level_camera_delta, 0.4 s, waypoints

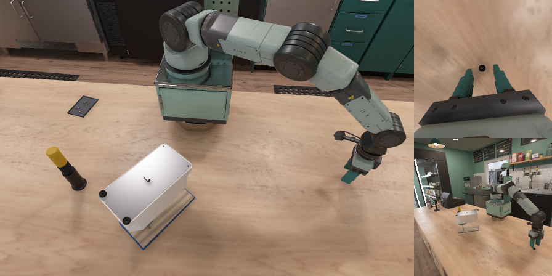R 481 719 427, 0 100 0, 49 0 87, 46. Camera 756, 1 78 63, 100 -1 0

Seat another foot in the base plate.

R500505498500500500493
